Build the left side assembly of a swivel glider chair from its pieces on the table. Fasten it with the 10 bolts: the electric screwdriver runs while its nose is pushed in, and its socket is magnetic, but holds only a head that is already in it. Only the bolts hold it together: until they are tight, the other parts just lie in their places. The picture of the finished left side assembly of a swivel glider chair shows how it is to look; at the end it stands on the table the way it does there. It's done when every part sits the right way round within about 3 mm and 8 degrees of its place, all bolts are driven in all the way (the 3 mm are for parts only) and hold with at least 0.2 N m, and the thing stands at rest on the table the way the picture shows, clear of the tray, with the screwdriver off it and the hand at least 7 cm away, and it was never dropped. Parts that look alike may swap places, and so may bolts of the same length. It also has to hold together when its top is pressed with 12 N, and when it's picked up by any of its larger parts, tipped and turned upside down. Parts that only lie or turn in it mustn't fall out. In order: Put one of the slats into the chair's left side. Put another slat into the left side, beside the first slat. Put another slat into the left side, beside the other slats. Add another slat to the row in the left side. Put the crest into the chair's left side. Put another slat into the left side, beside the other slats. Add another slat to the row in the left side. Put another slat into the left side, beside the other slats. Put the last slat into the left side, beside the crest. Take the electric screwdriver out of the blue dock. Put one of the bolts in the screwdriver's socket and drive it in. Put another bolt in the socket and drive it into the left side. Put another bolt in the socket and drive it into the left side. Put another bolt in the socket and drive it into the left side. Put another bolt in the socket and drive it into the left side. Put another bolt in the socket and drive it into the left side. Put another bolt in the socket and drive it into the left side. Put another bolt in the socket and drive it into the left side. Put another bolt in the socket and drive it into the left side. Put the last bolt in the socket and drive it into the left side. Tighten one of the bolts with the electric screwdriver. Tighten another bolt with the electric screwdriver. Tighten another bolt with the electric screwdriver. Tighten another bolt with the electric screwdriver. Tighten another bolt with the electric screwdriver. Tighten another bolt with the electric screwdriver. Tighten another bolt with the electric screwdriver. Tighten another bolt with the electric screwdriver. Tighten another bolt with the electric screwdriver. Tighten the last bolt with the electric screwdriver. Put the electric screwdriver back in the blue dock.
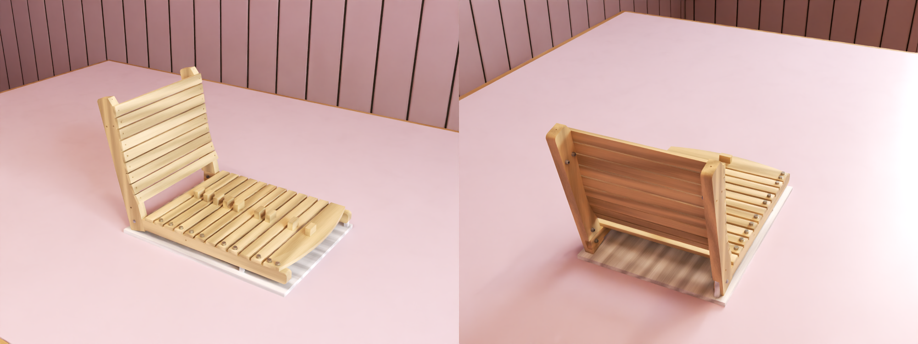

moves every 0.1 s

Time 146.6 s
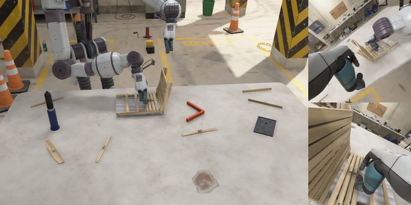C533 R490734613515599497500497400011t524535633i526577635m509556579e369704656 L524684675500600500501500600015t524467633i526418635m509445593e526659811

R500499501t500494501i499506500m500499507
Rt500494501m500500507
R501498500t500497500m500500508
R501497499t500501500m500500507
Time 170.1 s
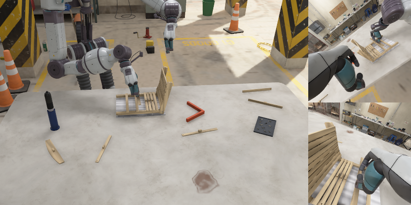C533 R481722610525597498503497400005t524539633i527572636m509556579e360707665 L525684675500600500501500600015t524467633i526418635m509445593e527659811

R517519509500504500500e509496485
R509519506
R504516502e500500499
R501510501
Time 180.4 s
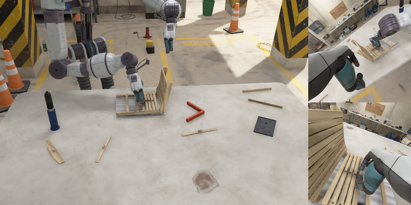C533 R487734612524597497499497400008t524537633i527574636m509556579e361706662 L524684675500600500501500600015t524467633i526418635m509445593e526659811

Rt500496500i499503500
hold
Rt500497500i500501500
Ri500501500
R499499500t500497500i499506499m500499506
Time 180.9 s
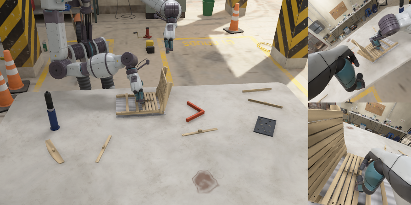C533 R487734612524597497499497400013t524533633i526577636m509556579e361706662 L524684675500600500501500600015t524467633i526418635m509445593e526659811

R499498500t500498500m500500507
Rt500500501m500500507
R500498499t500502500i500501500m500500507
R500497499t500502500m500499506
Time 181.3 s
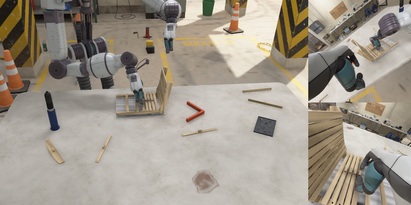C533 R486734612524597497499497400016t524532634i526583635m509555588e361706662 L524684675500600500501500600015t524467633i526418635m509445593e526659811

R500495500m500499505
R500494501
R500494500e500498495
R500496500
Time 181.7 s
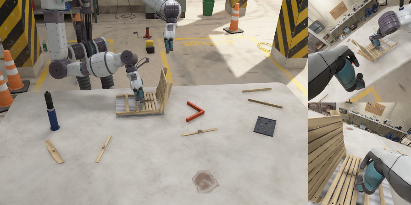C533 R486731612525597497499497400015t524533633i526583635m509554593e362706661 L524684675500600500501500600015t524467633i526418635m509445593e526659811

hold
hold
R500500500
hold
hold
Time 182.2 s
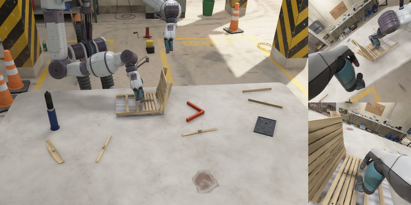C533 R486731612524597497499497400015t524533633i526583635m509554593e362705661 L524684675500600500501500600015t524467633i526418635m509445593e526659811

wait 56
R500497500
R499487499500499500500
R496476496
R487468488500498500500
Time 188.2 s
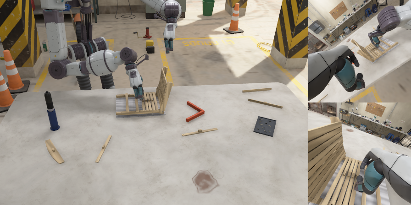C533 R486725611525597497500497400015t524533633i526583635m509554593e362705660 L524684675500600500501500600015t524467633i526418635m509445593e526659811

R478465479500497501500e487493478
R471466472500496501500
R468469468501496501500
R467472466501496501500e475488473
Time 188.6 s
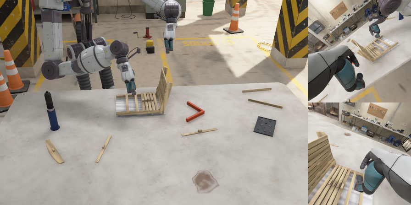C533 R474711600524597498505497400015t524533633i526583635m509554593e354702650 L524684675500600500501500600015t524467633i526418635m509445593e526659811

R467473466500495502500
R466475466500495502500
R465477467500495501500e468483476
R463480467499495501500
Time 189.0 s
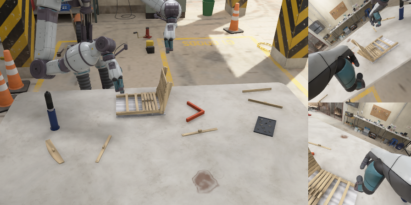C533 R459700586522598500513497401015t524533633i526583635m509554593e341695639 L525684675500600500501500600015t524467633i526418635m509445593e526659811

R461482466499495501500
R461488464500495501500
R461491463500494501500
R461494463500494502500e460476485
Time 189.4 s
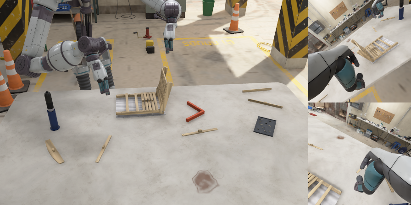C533 R442694571520598501521497402015t524533633i526583635m509554593e324687632 L524684675500600500501500600015t524467633i526418635m509445593e526659811

R461496463500495502500
R462500464499495501500
R463503465499494501500
R463509464499494501500
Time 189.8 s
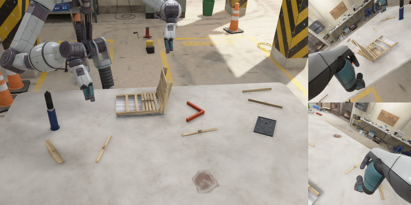C533 R425695555517599502530497405015t524533633i526583635m509554593e309677628 L524684675500600500501500600015t524467633i526418635m509445593e526659811

R463513462499495500500
R464519464500495501500
R465522466499495501500
R466524467499495501500e479483500
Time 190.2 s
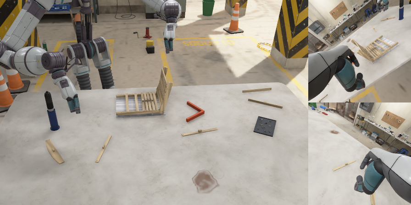C533 R410702540515599503538497407015t524533633i526583635m509554593e298669628 L524684675500600500501500600015t524467633i526418635m509445593e526659811

R464526467499496501500
R463527467499496500500
R464531468499496500500
R468533469499496501500
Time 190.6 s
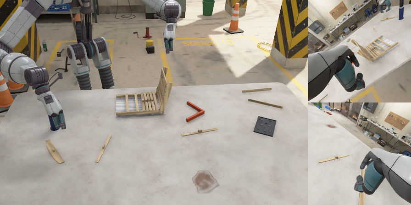C533 R394714526514599503544497410015t524533633i526583635m509554593e292663627 L524684675500600500501500600015t524467633i526418635m509445593e526659811

R472536472499496501500
R478537478499497501500
R484536485499498500500
R492532492499499500500
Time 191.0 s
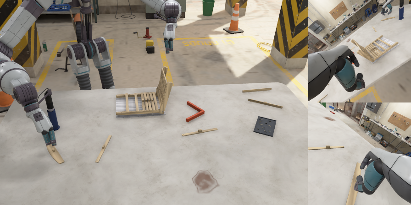C533 R384730516513599504549497413015t524533633i526583635m509554593e293663625 L524684675500600500501500600015t524467633i526418635m509445593e526659811

R497526496
R500519498
R501514500
R501507501
